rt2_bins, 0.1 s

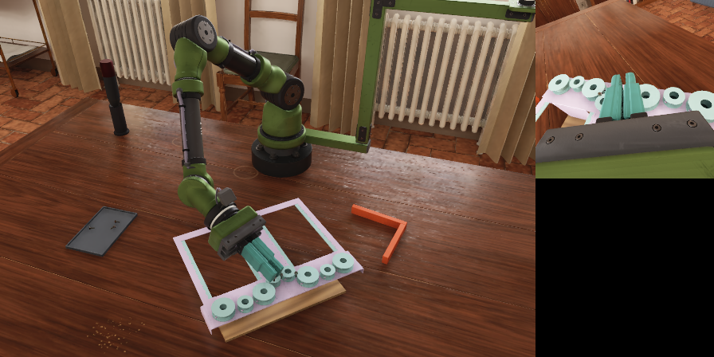R 500 158 872, 37 86 -35, 92 -40 0, 6. Camera 1028 359 1478, -76 -30 -58, -35 93 -1

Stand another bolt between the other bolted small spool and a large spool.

0 129 128 126 128 128 128 236
